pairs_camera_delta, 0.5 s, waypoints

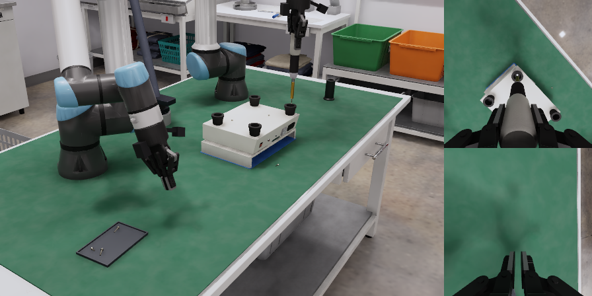R -136 80 1215, 29 92 26, 70 -2 -71, 8. L 237 -345 1557, 0 91 42, 19 41 -89, 34. Camera 704, 1 -90 -43

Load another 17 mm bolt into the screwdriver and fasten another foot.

R: position x=-121 y=+44 z=-35 rotation rx=-0.1 ry=-26.4 rz=+12.4 grip=+1 | L: position x=+0 y=-1 z=+0 grip=-10
